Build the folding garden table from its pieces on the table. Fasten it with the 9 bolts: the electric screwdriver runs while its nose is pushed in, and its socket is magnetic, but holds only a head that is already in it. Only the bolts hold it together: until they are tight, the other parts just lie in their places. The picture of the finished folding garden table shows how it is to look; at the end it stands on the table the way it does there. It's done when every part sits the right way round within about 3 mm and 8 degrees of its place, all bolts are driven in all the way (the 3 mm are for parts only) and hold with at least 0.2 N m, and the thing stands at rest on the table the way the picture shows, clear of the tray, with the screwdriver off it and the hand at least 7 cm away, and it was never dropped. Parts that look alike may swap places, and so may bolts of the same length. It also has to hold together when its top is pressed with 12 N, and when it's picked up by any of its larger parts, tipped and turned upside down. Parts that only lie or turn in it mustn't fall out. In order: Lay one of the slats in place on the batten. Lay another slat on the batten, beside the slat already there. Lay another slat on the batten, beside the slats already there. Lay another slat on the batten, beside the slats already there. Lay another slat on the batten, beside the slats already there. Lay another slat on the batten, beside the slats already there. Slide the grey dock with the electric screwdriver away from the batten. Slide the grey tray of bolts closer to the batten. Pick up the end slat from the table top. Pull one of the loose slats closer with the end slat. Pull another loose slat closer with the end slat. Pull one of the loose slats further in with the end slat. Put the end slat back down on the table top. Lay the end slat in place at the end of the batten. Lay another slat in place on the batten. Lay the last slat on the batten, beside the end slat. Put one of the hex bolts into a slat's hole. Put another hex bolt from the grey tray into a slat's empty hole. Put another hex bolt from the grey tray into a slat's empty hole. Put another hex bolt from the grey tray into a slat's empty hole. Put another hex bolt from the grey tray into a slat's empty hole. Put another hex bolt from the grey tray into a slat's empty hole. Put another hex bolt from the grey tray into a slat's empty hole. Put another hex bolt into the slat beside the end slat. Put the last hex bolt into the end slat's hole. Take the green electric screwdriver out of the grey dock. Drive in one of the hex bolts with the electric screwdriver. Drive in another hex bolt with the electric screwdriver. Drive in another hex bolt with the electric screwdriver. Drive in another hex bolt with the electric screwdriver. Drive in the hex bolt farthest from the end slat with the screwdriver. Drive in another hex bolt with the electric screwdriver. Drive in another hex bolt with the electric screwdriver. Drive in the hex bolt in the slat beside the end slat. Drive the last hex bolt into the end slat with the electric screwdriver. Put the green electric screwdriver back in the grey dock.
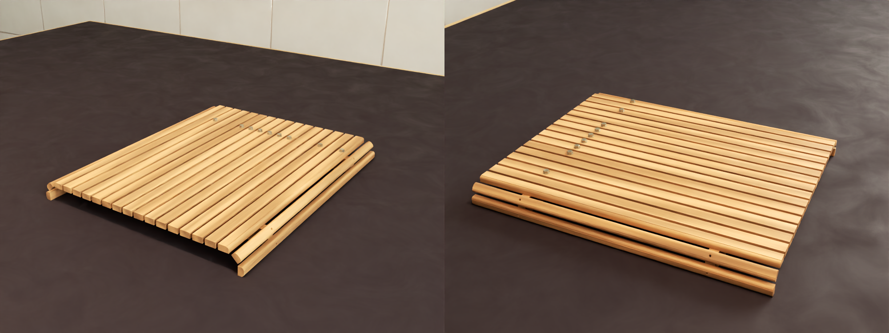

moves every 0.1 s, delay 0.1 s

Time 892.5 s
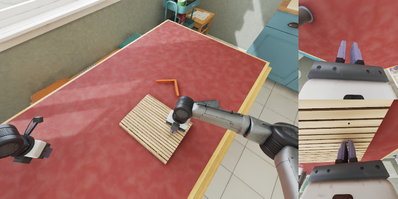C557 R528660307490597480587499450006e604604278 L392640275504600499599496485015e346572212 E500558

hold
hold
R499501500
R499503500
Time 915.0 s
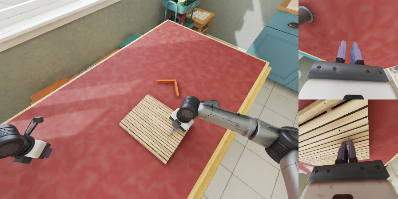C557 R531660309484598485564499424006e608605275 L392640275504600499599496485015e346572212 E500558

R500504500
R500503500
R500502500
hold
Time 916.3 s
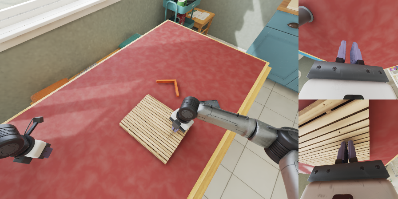C557 R531661309483597484565499424006e608605274 L392640275504600499599496485015e346572212 E500558

hold
hold
hold
hold
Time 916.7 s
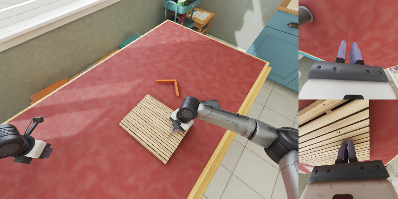C557 R531661309483597484565499424006e608605274 L392641275504600499599496485015e346572212 E500558

hold
hold
R500502500
R500501500
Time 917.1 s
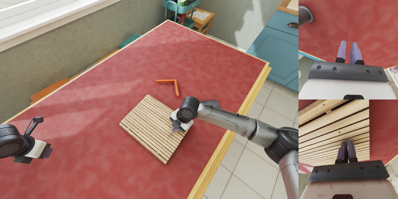C557 R531661309483597484565499424006e608605274 L392640275504600499599496485015e346572212 E500558

R500500500
R500499500
hold
hold
R500501499
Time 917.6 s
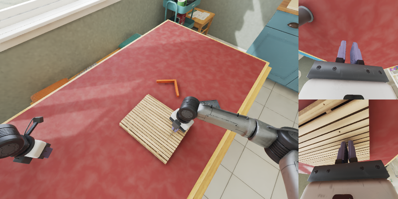C557 R531660309484598485564499424006e608605274 L392640275504600499599496485015e346572212 E500558

R499502499
R499503499
R500502500
hold
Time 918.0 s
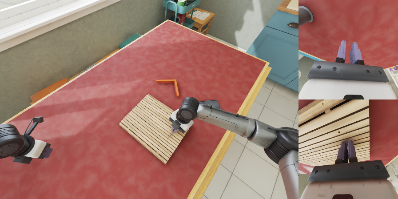C557 R531661309484597485564499424006e608605274 L392640275504600499599496485015e346572212 E500558

hold
hold
hold
hold
hold
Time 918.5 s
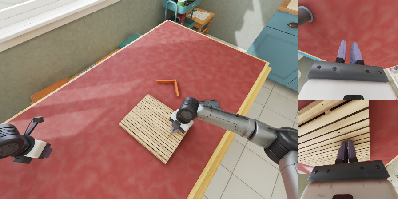C557 R531661309484597485564499424006e608605274 L392640275504600499599496485015e346572212 E500558

R500500500500500500514
R500500500500500500506
hold
hold
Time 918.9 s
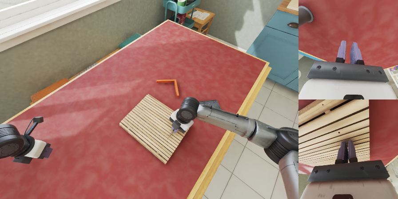C557 R531661309484597485564499424006e608605274 L392640275504600499599496485015e346572212 E500558

hold
hold
hold
hold
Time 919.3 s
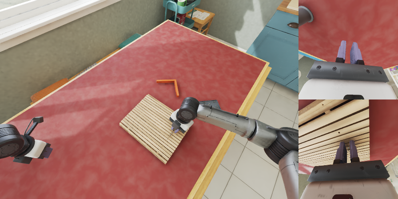C557 R531661309484597485564499424012e608605274 L392640275504600499599496485015e346572212 E500558

hold
hold
hold
hold
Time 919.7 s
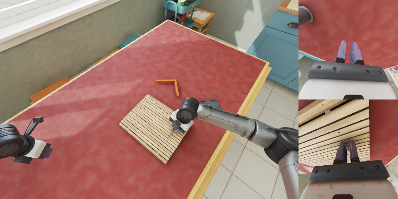C557 R531661309484597485564499424012e608605274 L392640275504600499599496485015e346572212 E500558

hold
hold
hold
hold
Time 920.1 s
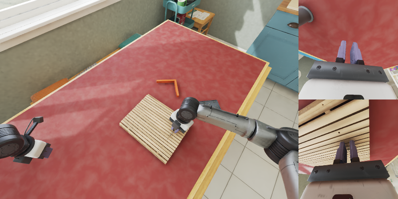C557 R531661309484597485564499424012e608605274 L392640275504600499599496485015e346572212 E500558

hold
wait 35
R500499500
R500497500
R500492500500500500503
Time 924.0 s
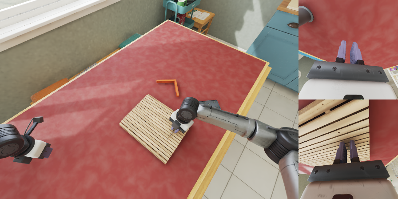C557 R531661309484597485564499424012e608605274 L392640275504600499599496485015e346572212 E500558

R500487501e502491504
R504482504501499499500
R512478509504498497500
R520480516507496495495
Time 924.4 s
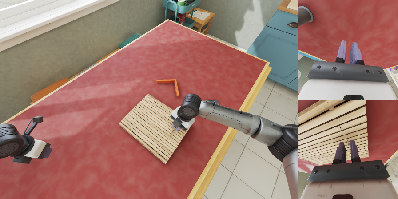C557 R532655310485598486565499424015e609602275 L392640275504600499599496485015e346572212 E500558

R528487524511494492500
R536496531513493490500
R542503536515492488505
R545509538517491486500
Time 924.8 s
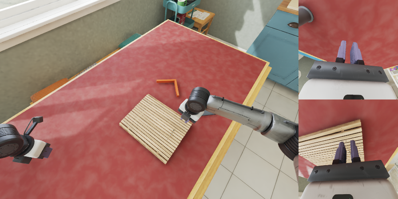C557 R544650321497600501572503430011e613596275 L392640275504600499599496485015e346572212 E500558

R546514538517490485500
R542517535515491486500
R536518529513493487500
R526515522511494490500
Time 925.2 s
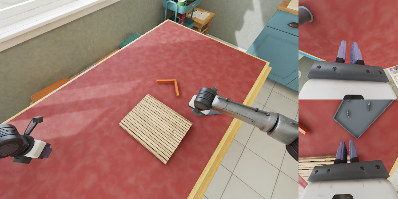C557 R563656336515596524581502441010e616594273 L392640275504600499599496485015e346572212 E500558

R517512514507496493500
R510507508504498496500
R504503504
hold
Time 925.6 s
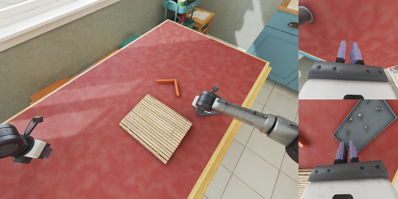C557 R569661342522592534584500445010e617596272 L392640275504600499599496485015e346572212 E500558

hold
hold
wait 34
R502501503
R505502507
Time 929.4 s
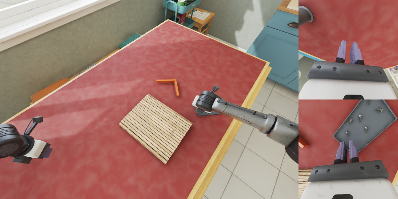C557 R569661342522591534584500445010e617596272 L392640275504600499599496485015e346572212 E500558

R508504513
R512505518
R513506520501501500500
R512507519e493499506
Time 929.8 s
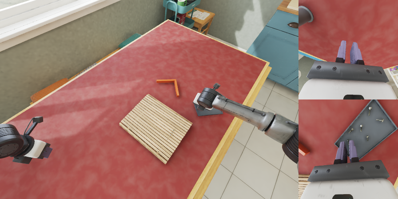C557 R573662348522591534584500445010e615596273 L392640275503600499599496485015e346572212 E500558

R508508513
R503508506500500500500
R501507501
hold
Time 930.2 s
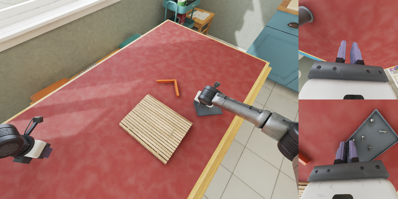C557 R576666352523591534583500444010e613597275 L392640275503600499599496485015e346572212 E500558

R500501500
R500501500500500500490
hold
hold
hold
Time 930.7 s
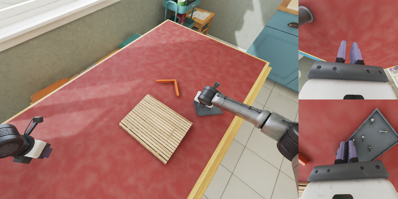C557 R576666352522591534583500444007e612597275 L392640275504600499599496485015e346572212 E500558

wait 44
R501499500
R501496500500501500500
R500492499500505501500
R500489498499510502500
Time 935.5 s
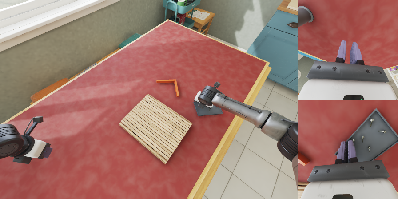C557 R576666352523591534583500444006e613597275 L392640275504600499599496485015e346572212 E500558

R500488496497519503500
R500488495496529504500
R500489493497538503500
R500492491497543502500
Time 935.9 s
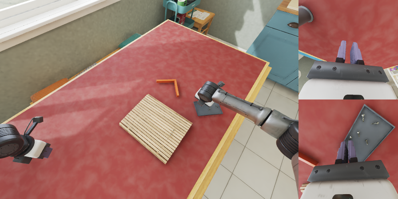C557 R576661351526593524565501424006e611596276 L392640275504600499599496485015e346572212 E500558

R500497490497543501500
R500501491498541499500
R500505491499540496500e482505510
R500508492499539494500
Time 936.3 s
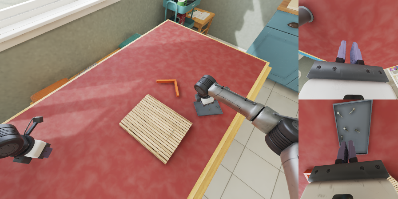C557 R576659347534594500502499400006e603599281 L392640275503600499599496485015e346572212 E500558

R500511494500532494500
R499513495500523496500
R500512496500512497500
R500509499500505499500
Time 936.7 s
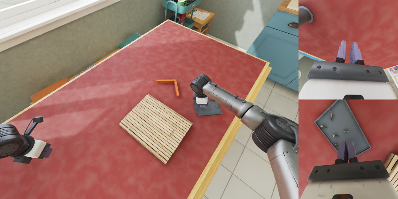C557 R576663345537592485463500407006e598601283 L392640275503600499599496485015e346572212 E500558

R501505501
R500503501
hold
hold
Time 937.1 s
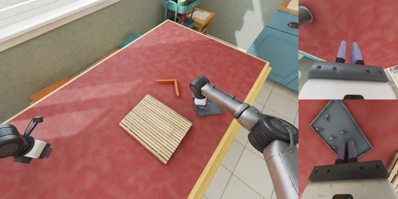C557 R576666345537591483459500409006e596603283 L392640275504600499599496485015e346572212 E500558

hold
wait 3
R500500500500500500514
R500500500500500500506
hold
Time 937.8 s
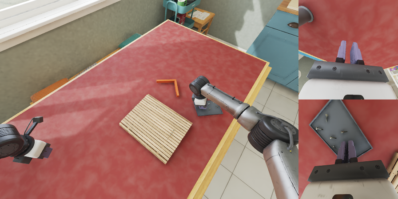C557 R576666345537591484459500409006e596603283 L392640275504600499599496485015e346572212 E500558

hold
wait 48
R500498500
R500495500
R501491500501502501500
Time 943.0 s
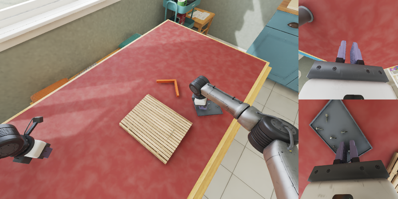C557 R576665345537591484459500409012e596603283 L392640275504600499599496485015e346572212 E500558

R501486500504506502500
R501483499507513504500
R502483499511522507500
R502485499514532510500
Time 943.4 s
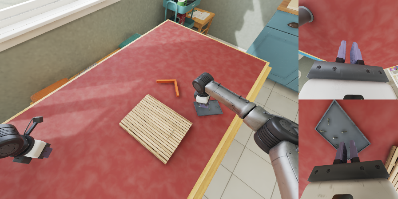C557 R576659345531594486448505415012e600601282 L392640275504600499599496485015e346572212 E500558

R503487499516539513500
R503488499515543515500e526503480
R503488498512543516500
R503488499509542517500
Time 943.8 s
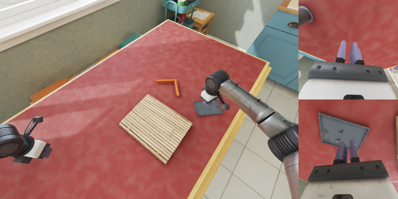C557 R578654345507600496409505459012e610602275 L392640275504600499599496485015e346572212 E500558

R503491499506541518500
R503493499504541519500
R503495498501542521500
R503497498498542522500e515507479
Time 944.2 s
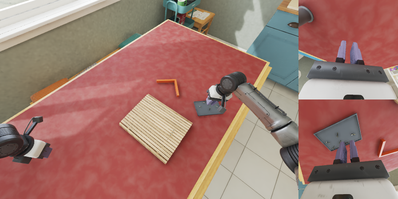C557 R580650344482598508403481517012e618605266 L392640275504600499599496485015e346572212 E500558

R504500498495541523500
R504502499493539525500
R504505498490538526500
R504507498487537527500
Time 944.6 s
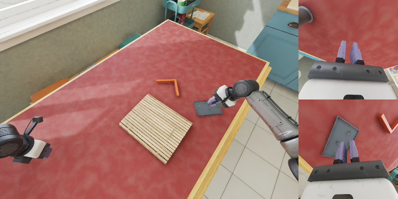C557 R582650343457588519441457568012e623609258 L392640275504600499599496485015e346572212 E500558

R503509498484536528500
R503511499482534529500
R503512499481531529500
R503511499481526528500
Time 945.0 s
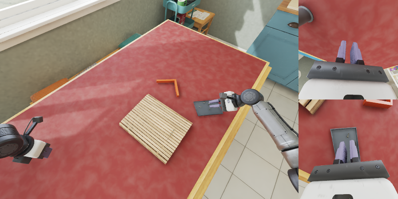C557 R583654342435571527501466594012e624615250 L392640275504600499599496485015e346572212 E500558

R503510499482522526500
R502509499484517521500
R501506499489511515500
R500503500494506508500
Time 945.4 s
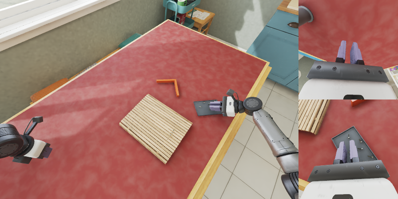C557 R584659341422555532536497593012e622621246 L392640275504600499599496485015e346572212 E500558

R500501501497503503500
hold
hold
hold
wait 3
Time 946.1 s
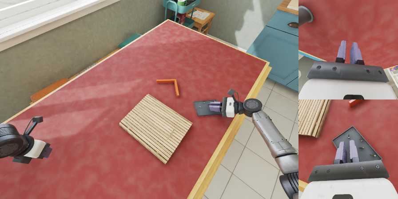C557 R584659341421552533540502592012e622623246 L392640275504600499599496485015e346572212 E500558

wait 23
R498501501
R495501502
R488503505
R480504509500501500500e492502508
R476506510
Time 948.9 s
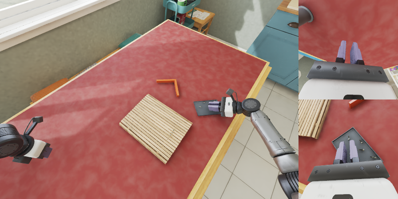C557 R582660342421552533540502592012e620623247 L392640275504600499599496485015e346572212 E500558

R478507509
R484509506
R491508504500501500500
R496507502
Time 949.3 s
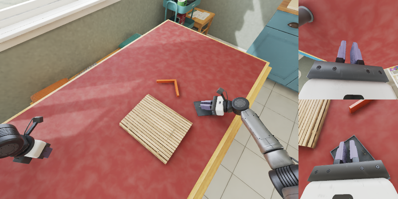C557 R573663346422552534540502591012e616625251 L392640275503600499599496485015e346572212 E500558

R500505501
hold
hold
hold
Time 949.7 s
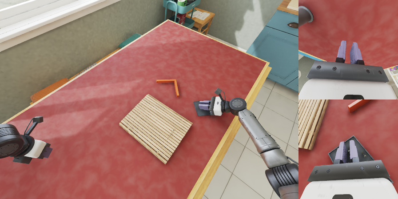C557 R572665346422552534541502591012e615626251 L392640275504600499599496485015e346572212 E500558

R499502499500500500488
hold
hold
hold
hold
